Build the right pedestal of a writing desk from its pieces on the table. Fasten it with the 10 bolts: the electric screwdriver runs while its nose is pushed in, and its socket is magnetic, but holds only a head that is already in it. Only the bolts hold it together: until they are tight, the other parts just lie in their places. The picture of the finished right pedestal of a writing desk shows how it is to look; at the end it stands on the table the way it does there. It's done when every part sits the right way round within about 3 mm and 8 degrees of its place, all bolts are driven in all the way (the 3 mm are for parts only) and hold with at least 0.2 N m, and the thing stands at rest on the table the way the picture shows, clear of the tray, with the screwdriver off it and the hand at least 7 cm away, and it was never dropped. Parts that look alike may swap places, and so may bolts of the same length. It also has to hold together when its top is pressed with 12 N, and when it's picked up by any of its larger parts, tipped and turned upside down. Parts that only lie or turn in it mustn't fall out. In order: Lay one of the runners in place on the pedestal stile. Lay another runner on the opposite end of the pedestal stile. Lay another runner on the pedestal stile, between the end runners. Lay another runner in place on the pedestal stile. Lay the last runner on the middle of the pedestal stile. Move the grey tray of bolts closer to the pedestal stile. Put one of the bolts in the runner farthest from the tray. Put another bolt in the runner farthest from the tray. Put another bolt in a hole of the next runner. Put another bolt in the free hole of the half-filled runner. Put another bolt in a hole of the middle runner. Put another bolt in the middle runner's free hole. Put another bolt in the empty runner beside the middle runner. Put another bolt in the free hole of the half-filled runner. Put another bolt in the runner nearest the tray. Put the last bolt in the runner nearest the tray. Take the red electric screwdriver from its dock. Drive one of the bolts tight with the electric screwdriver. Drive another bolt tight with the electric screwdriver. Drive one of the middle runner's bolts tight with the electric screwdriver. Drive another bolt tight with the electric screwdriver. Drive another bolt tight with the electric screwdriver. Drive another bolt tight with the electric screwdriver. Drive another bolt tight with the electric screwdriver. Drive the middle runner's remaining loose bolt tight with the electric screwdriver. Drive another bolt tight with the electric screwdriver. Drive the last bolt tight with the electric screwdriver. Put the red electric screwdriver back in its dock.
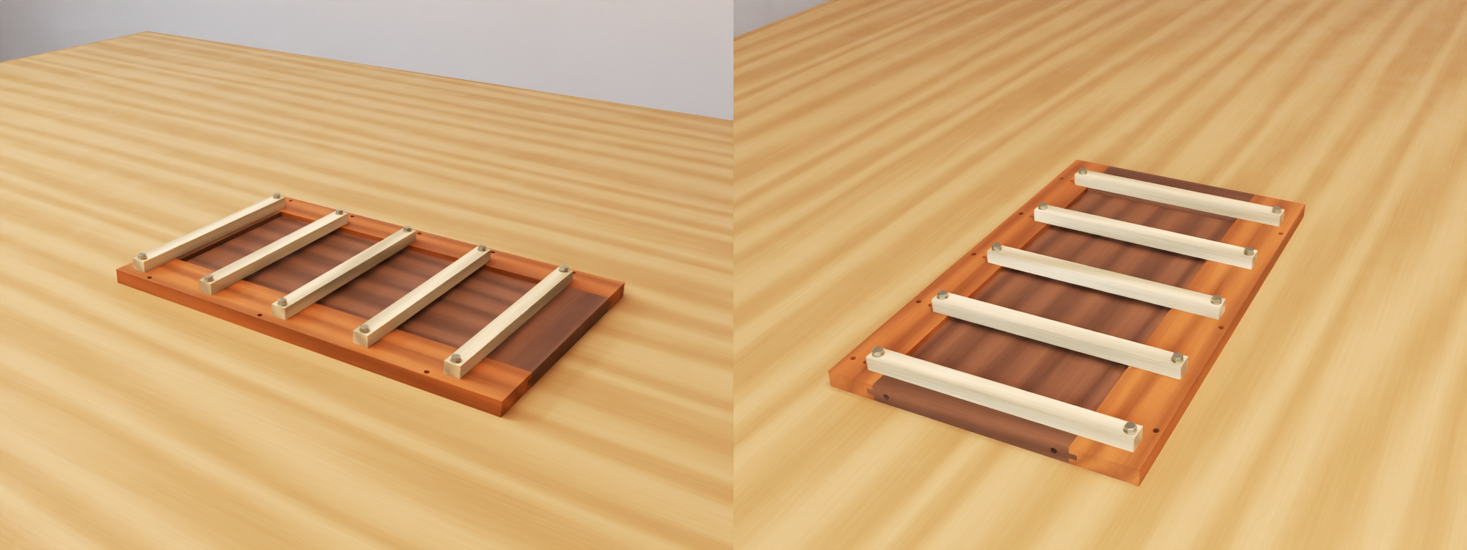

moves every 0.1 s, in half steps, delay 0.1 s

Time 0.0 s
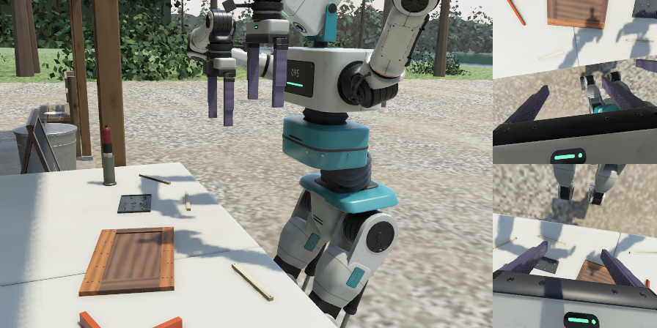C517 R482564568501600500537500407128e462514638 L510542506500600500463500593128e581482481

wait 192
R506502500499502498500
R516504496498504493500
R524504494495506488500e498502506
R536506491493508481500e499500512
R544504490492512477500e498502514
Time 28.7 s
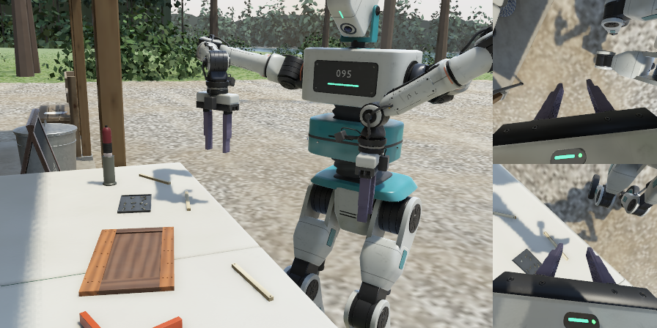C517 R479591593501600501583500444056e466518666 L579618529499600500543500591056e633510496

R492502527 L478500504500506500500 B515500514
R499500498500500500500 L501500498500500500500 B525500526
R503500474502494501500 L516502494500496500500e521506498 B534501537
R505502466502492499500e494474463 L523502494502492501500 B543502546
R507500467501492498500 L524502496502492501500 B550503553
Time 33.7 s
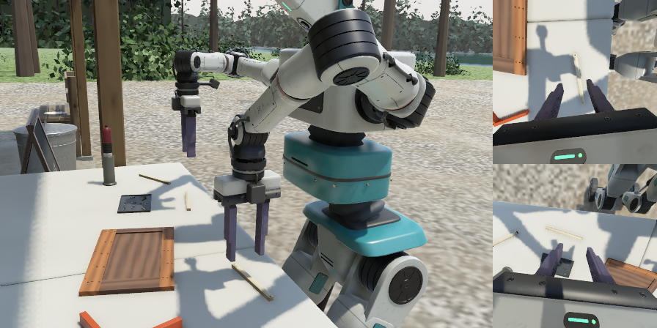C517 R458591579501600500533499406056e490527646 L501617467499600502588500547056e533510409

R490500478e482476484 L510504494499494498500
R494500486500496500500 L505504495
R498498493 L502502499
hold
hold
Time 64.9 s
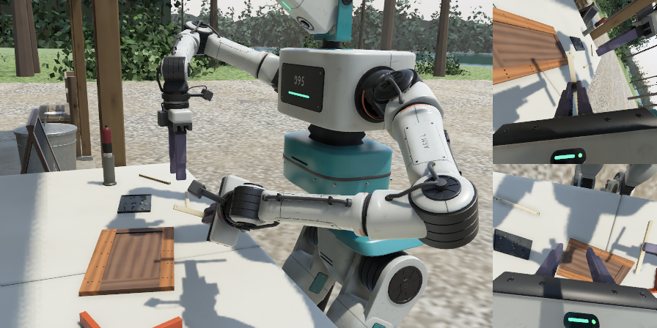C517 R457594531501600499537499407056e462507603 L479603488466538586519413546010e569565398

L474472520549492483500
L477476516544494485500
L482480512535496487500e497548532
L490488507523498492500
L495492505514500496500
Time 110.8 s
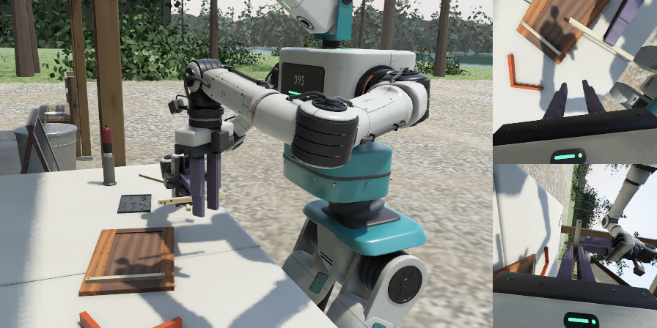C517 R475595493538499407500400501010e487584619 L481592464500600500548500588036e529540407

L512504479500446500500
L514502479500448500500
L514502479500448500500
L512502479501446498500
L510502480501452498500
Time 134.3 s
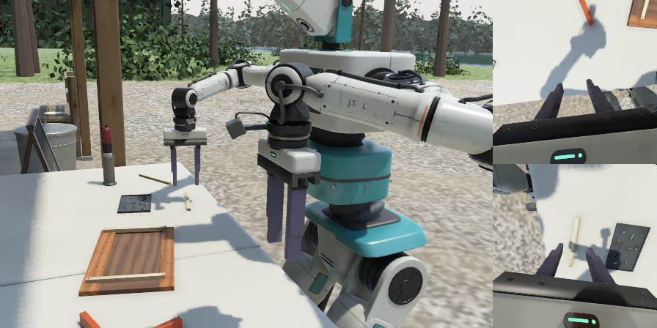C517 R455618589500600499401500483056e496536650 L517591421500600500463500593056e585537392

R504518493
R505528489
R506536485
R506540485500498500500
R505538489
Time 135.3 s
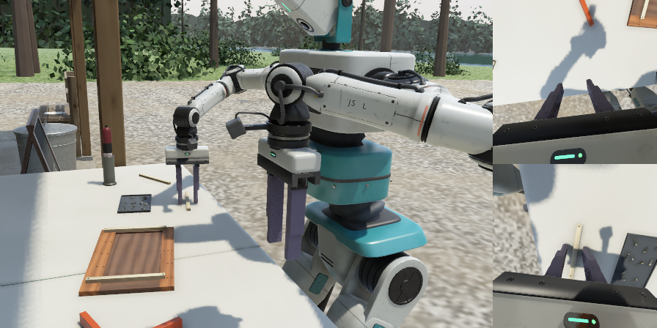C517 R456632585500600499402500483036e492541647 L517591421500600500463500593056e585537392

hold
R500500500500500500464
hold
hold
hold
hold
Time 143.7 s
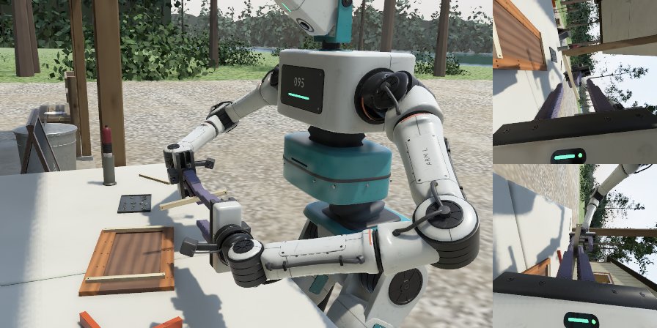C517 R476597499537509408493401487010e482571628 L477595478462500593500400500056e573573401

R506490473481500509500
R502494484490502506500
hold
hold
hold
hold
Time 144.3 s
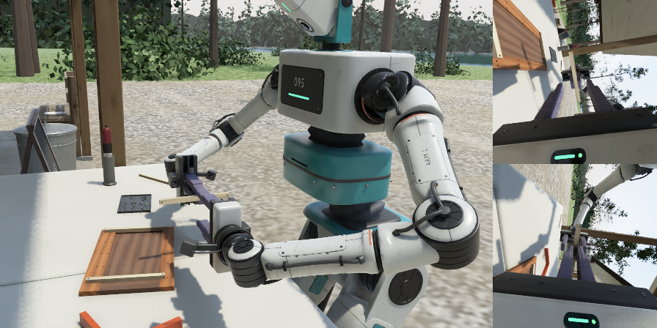C517 R477595493537500407499400500010e486582623 L478595478463500593500400500056e573573401

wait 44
L499500502500500500478
L496500507
L490500514500502500500e491516510
L483500522
L479500531e482530520
L475500537501500498500e482534526
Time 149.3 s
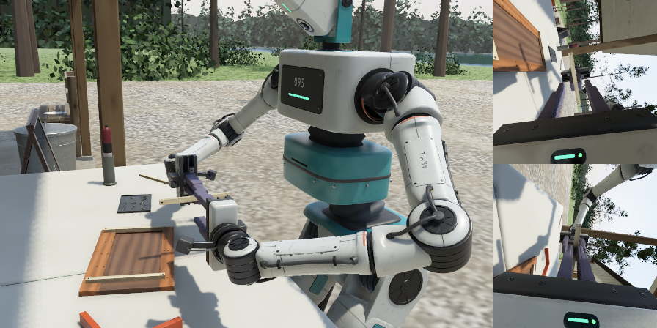C517 R477595493537500407499400500010e486582623 L475595482464500593500400500038e571576403

L479502538
L483500531500500500500e484524520
L487500523
L491500516
L495498511
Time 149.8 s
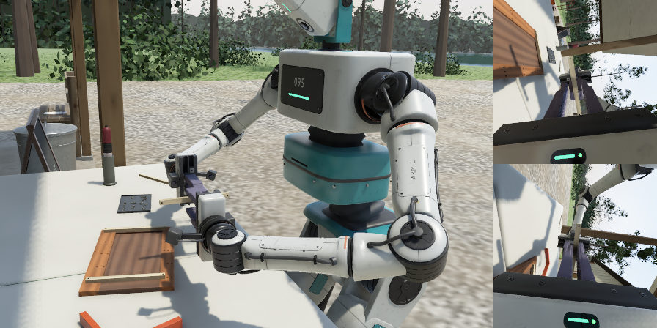C517 R477595493537500407499400500010e486582623 L470595490464500593500400500034e566584409

hold
hold
L500502500500500500466
hold
hold
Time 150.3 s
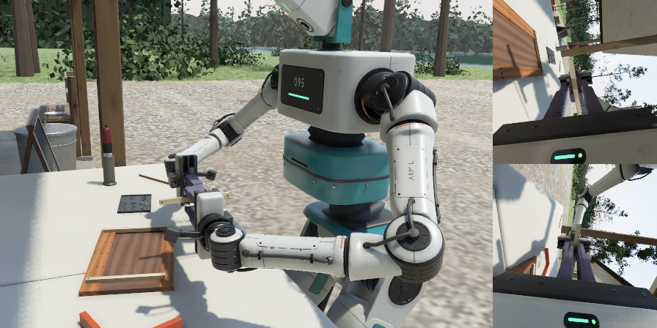C517 R477595493537500407499400500010e486582623 L469595492464500593500400500033e566584410

hold
hold
hold
hold
hold
hold
R500500500
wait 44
R500500500498500499526
hold
hold
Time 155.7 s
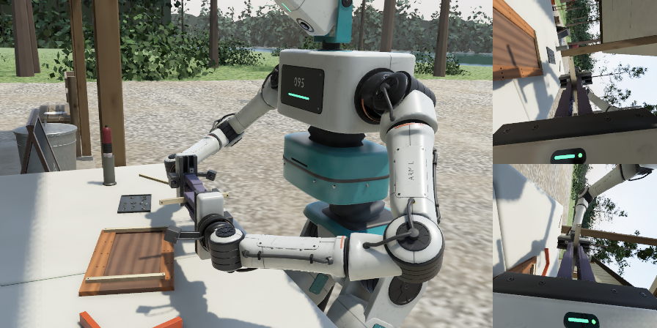C517 R477595493537499407499400500010e486582622 L469595492464500593500400500010e566584410

hold
hold
hold
R499500502
R497500510502498501500e505504504
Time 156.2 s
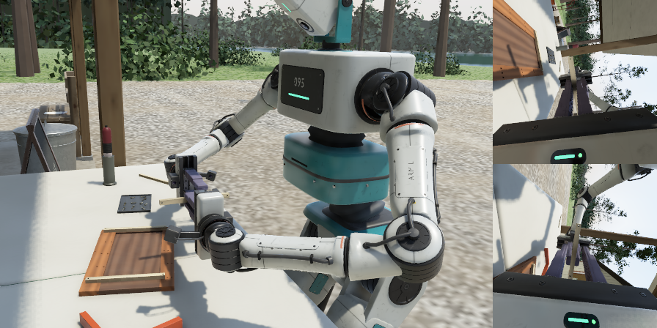C517 R477595493537499407499400501036e486582622 L469595492464500593500400500010e566584410

R492500521504498501500
R486504534511500505500e506482524
R481506551521500508520 L496500499494500498500
R477506566532500513500 L488504497487500496500
R474504578541500518500 L480510496476500495500
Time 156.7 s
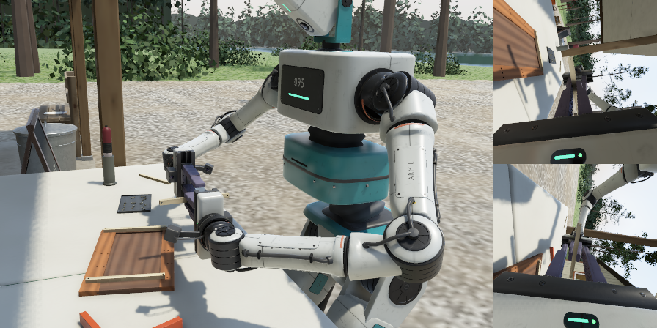C517 R475596501537509408502400492036e487578628 L469595492464501593499400501010e565583409

R476504585546500519500 L471516494465502492500
R477502589551500519500 L463518492455502489500
R478498593553500519500 L458520488448502487500
R478496593552498521500 L456522486444502486500
R476494593552498521500 L455522483444502484500
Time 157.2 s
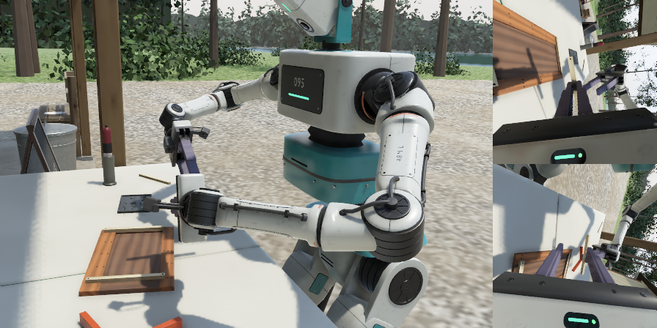C517 R468596525531554422519416449056e486553642 L461599490467536587492407536010e553570404

R475494595554500522500 L455520483444502484500
R476492599555500520500 L455518481444504484500
R475492601553498519500 L456518479444506484500
R475490601553498519500 L456518479446506485500
R477488595551498519500 L458516480446506485500e411434572
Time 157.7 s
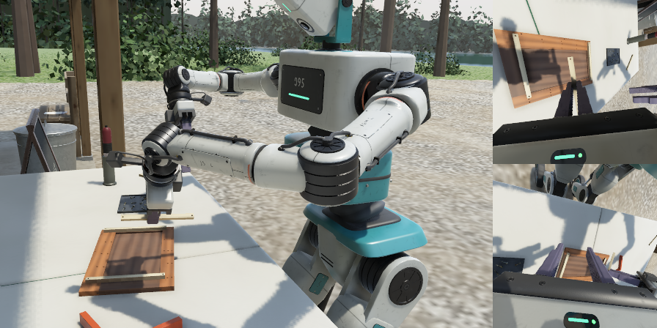C517 R461594552516590459533456416056e487543644 L448605485479580557483440578010e528552410

R480488584547498517500 L458512478444506484500
R485492568537498515500 L458514478447506483500
R491494547526498510500 L464526479454506485500
R494496527515500504500 L473534484464506488500
R497498510508500502500 L484540491476504491500
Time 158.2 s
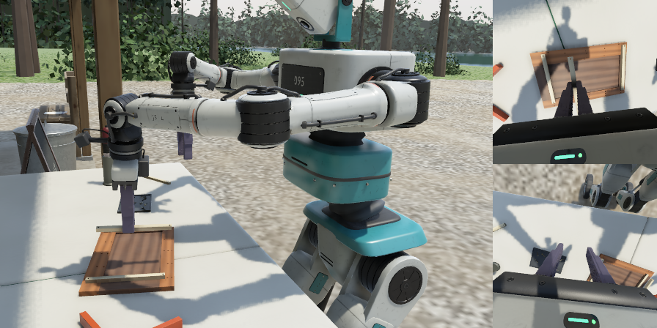C517 R457592572502600494537494407056e485541642 L438609480494598517482483597010e506539435

L491542495485502496500
L496538499
L498528501
hold
hold
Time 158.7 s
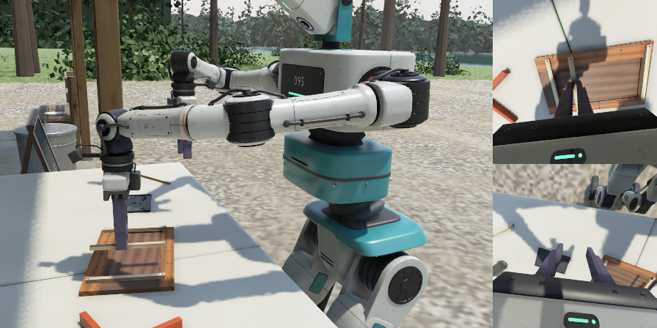C517 R456591575500600500537500407056e484542642 L434619478500600499484501599010e502542447

hold
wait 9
L500502500
L500508500
L500514500
L500520500
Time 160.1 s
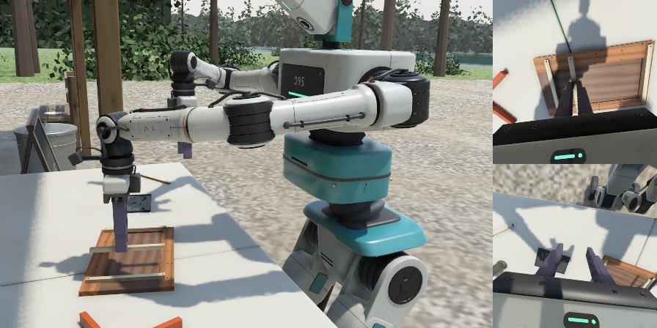C517 R456591575501600500537499407056e484542642 L434620478500600500484500599010e502543447

L500526500
L502530501
L500526500
L498520499
L500514500500502500500
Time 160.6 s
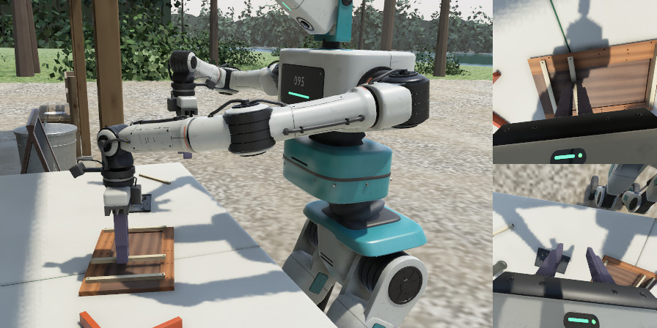C517 R456591574501600500537499407056e484542642 L434627478500600500484500599010e502546448

L500510500
L500506500
L500504500
L500504500
hold
hold
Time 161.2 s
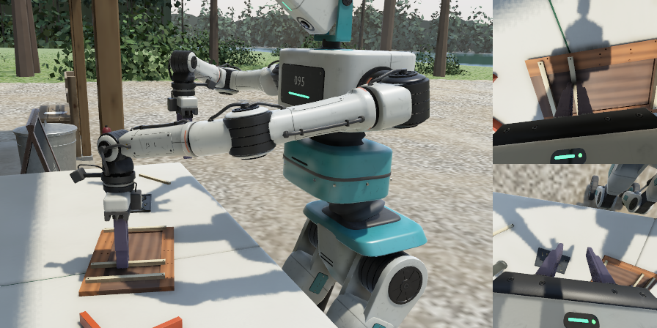C517 R456591575501600500537499407056e484542642 L434629478500600500485500599010e502548449

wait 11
L500502500
L500500500500500500520
hold
hold
hold
hold
hold
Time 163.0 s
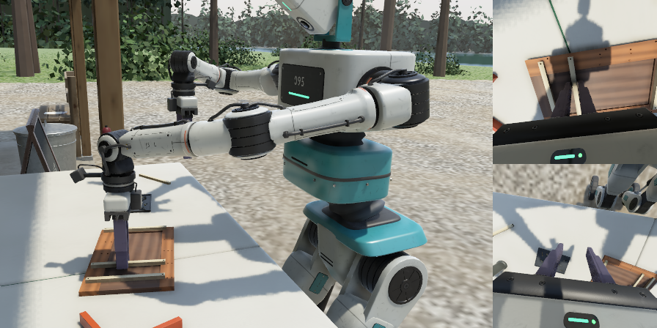C517 R456591575501600500537499407056e484542642 L434629478500600500485500599028e502548449

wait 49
L500498500
L500490500
L501478498500498500526
L503468497e499476487
L510462488501494498500
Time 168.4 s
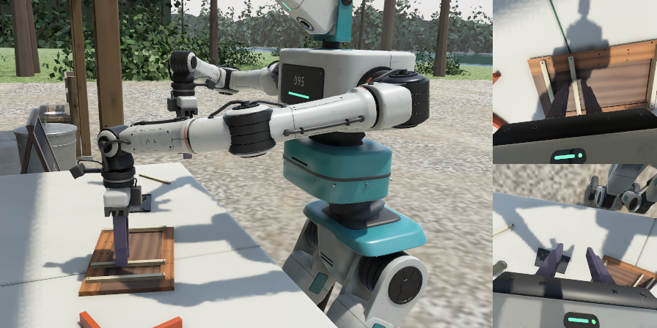C517 R456591575501600500537499407056e484542642 L434626478500600500484500599030e502546448

L520462474501488498500
L530468459500480500500
L544480442500470500500
L554494428501464498500e543488414
Re500498500 L559500423501462498500
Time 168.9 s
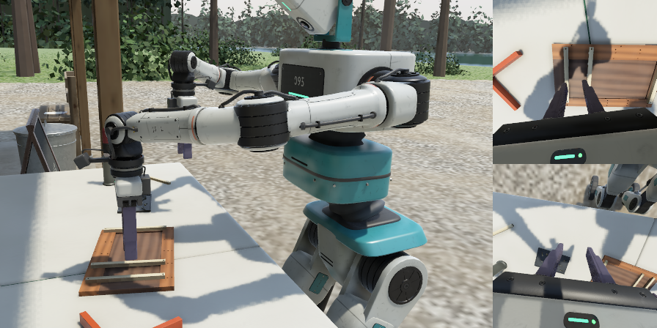C517 R456591575501600500537499407056e484542642 L442618466499600499465500594046e507541434

L559500423501460498500e555494422
Re501490502 L559498423500458500500
L562504422501460498500
L558498421501460498500
L562502420501460498500
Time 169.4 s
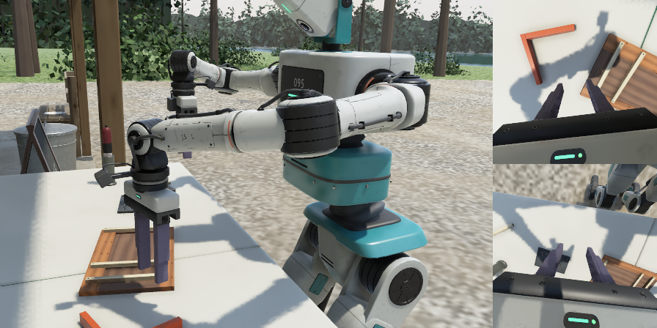C517 R456591574501600500537499407056e484541642 L459618445499600500433500574056e523538412

L560498419501460498500
L560500419501460498500
L560500421501460498500
L560500421501460498500
L560500421500460500500e572492473
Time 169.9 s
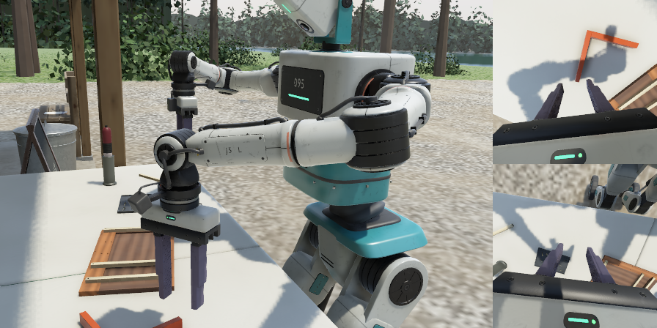C517 R456591574501600500537499407056e484542642 L475618422500600500410500543056e543538398

Re500502500 L562502422500460500500
L561502424498460499500e569496482
Re498508499 L559502423499460498500
L558498421501460498500e563492491
Re498506499 L560502421501460498500
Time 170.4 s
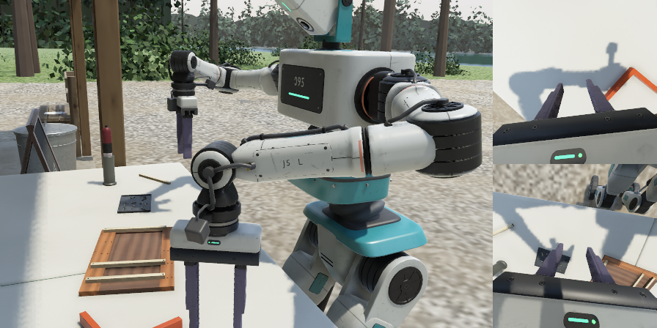C517 R456592575501600500537499407056e484541642 L492619401500600500400500505056e564538392

L558498421500460500500e559492496
Re499508498 L560500421500460500500
L558498421498460499500
L562504422498460499500
L560500421500460500500
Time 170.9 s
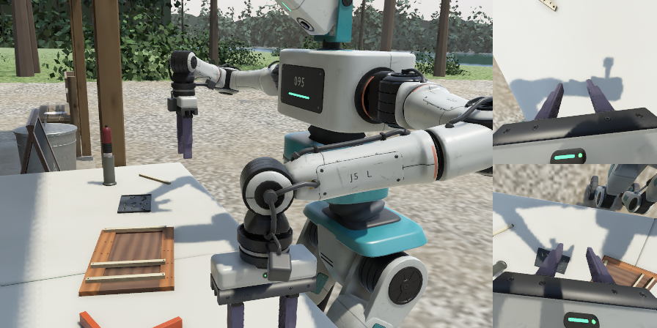C517 R456591574501600500537499407056e484542642 L509618379500600500406500467056e580536391

L562500422500460500500
L562500422500460500500
L560500421498460499500
L559500423499460498500
L559500423501460498500
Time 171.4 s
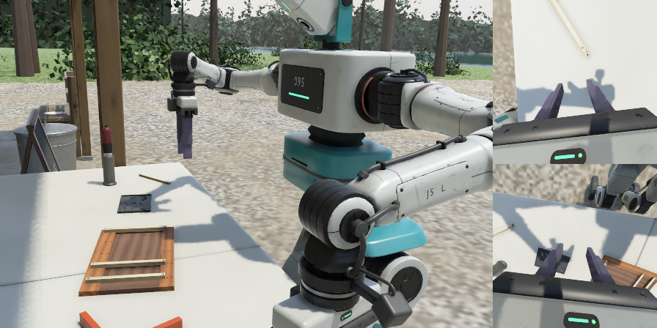C517 R456591574501600500537499407056e484542642 L526618357500600500426500433056e590536392

L559500423500460500500
L557500425498462499500
L548500433498466499500
L539500444498474499500
L527500462498482499500
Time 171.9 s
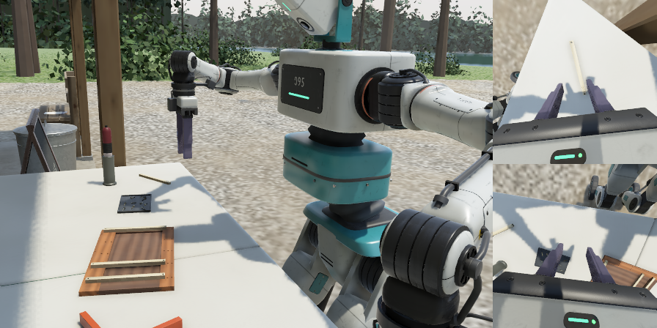C517 R456591574501600500537499407056e484542642 L541618337500600501454501411056e590537392

L517500478498488499500
L507500490
hold
L500500500
hold
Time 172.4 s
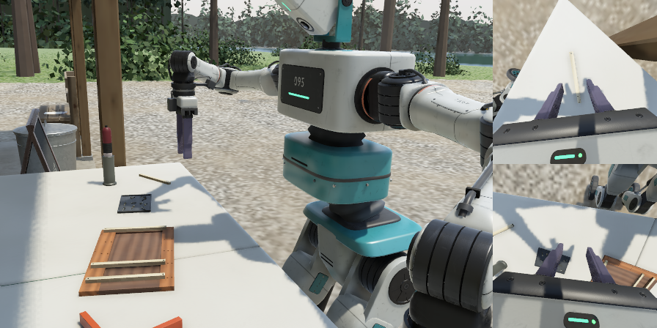C517 R456591575501600500537499407056e484542642 L544618333500600501460501408056e588538392

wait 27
L500500500500500500480
L498504501
L493512502
L489522503
L484532504500498500500
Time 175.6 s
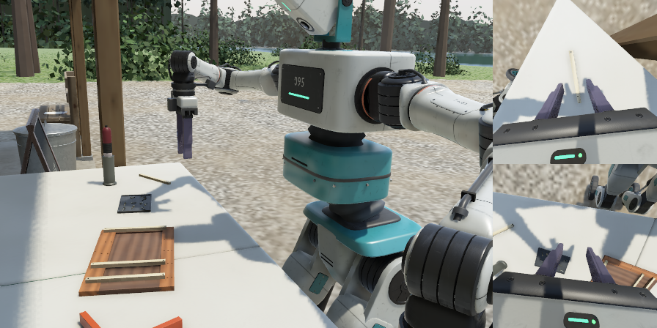C517 R456591575501600500537499407056e484542642 L543620333500600500460500408044e587538392

L481538507
L481540507
L489536503
L493528502
L498518501
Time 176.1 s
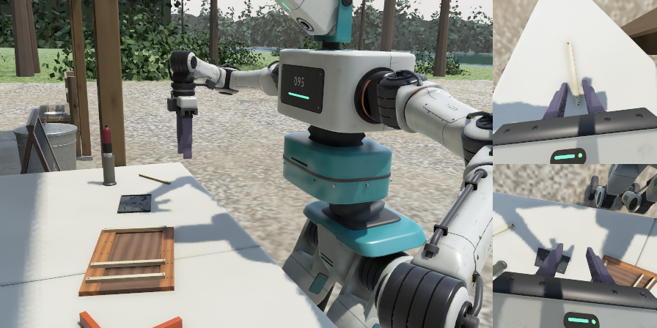C517 R456591574501600500537499407056e484542642 L539630334500600500461501408036e583541392

L498510499
L498504499
hold
hold
L500500500500498500464
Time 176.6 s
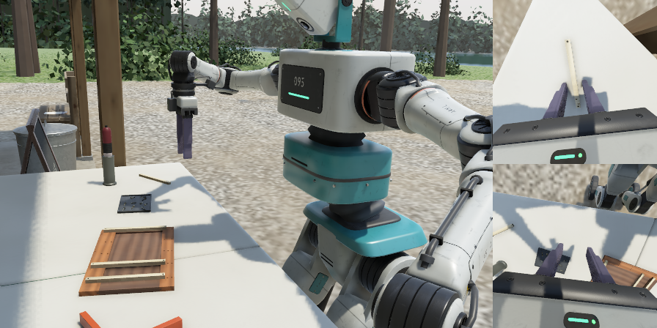C517 R456591575501600500537499407056e484542642 L538632335500600500461500408036e582542392

L500500500
hold
hold
hold
hold
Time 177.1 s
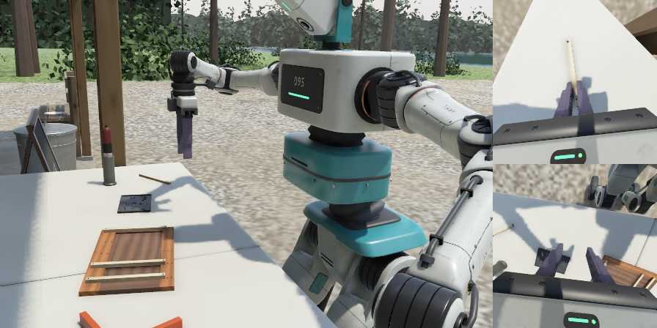C517 R456591575501600500537499407056e484542642 L538632335500600500462500408010e582542392

hold
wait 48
R502500494497500497500 L500494500
R505502483491500495500 L500486500
R507506467479500492500 L499476504500502500500
R510508451470500487500 L497466510502504501500
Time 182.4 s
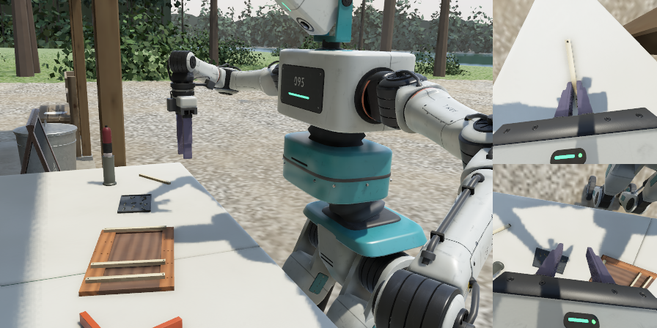C517 R456591573502600497537496407056e484542642 L538631335500600500462500408010e582541392

R512510437463498485500 L492460523506510502500
R514510423457498484500 L483462539511518505500
R515508419453500483500 L474472561516526509500
R515508419452502480500 L469480581520532512500
R515506419452500480500 L466486592523536513500
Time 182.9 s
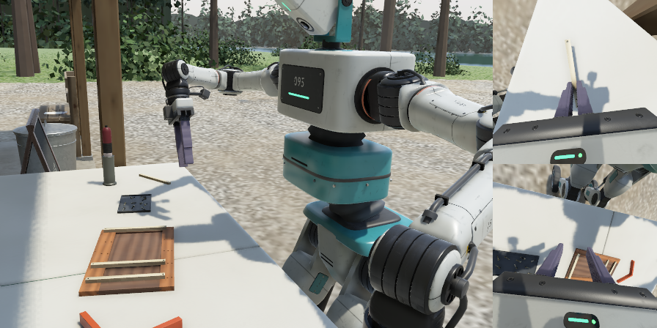C517 R460594554517591462534458416056e487543644 L535621343497600508449505414010e587538392

R515504419451500482500 L464490596523538515500
R514502421451502482500 L462490597522538519500
R514502423451502482500 L464488596523538521500
R511502424451500482500 L463486595523536523500
R509502424452500480500 L463486595521536522500
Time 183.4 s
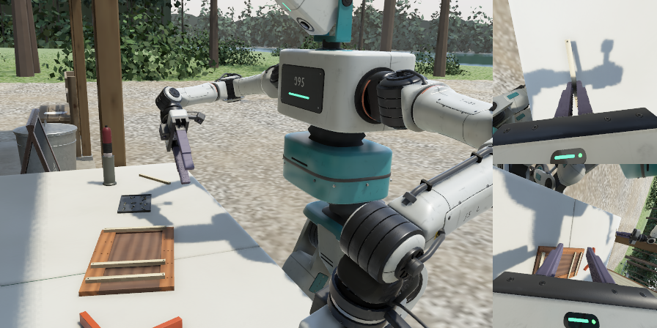C517 R464595533530560426522420444056e487550643 L525618369488595530421509439010e592538393

R511502426454500481500e490566468 L463486593518536524500
R511500426453502483500 L462486591519534528500
R509498432457502484500 L464486592518534530500
R510500443463500485500e514586452 L463486593518532530500
R508500459472500490500 L463486593516530532500
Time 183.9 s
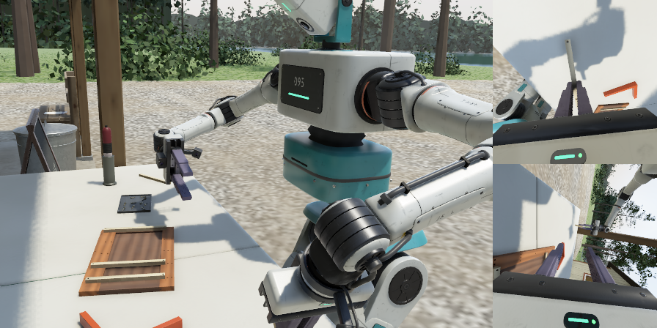C517 R466595512537516409505401484056e485569633 L515614395480584551405495470010e594538393

R504500472481502493500e517552469 L463484593515530533500
R502498486491502495500 L466482592515530533500e490500497
L466482592515528535500
R500502500500500500500 L464482592514524537500
L465484594514524537500
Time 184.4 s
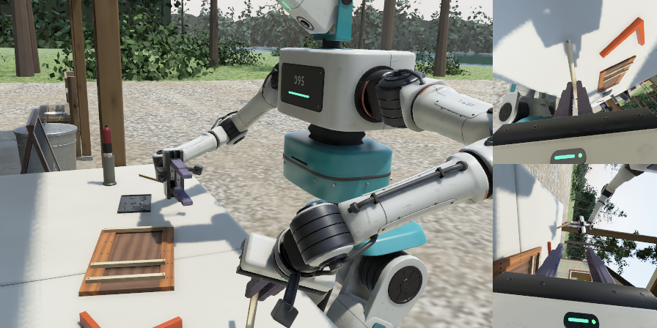C517 R467595506537499407499400500056e489581626 L505609421473567569406467495010e592539393

R500500500 L464482592512522539500
L464482590511522541500
L466482590513520543500e474516497
L466482590513518543500
L465480588511514543500
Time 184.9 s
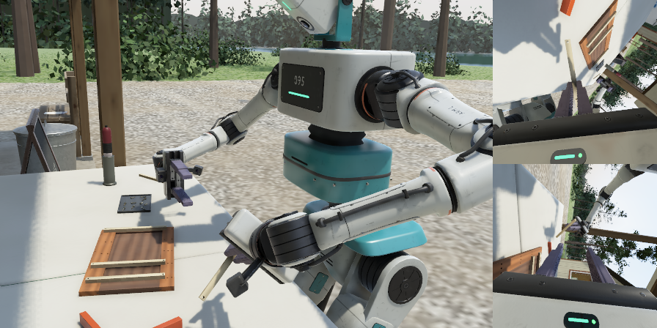C517 R467595506537499407499400500056e489581626 L495605447468546582425434508010e586543392

L466482590511514543500
L466482590510512544500e470554510
L465482588510510544500e475572516
L465484586510508544500e476582525
L465482588510506546500e476590535
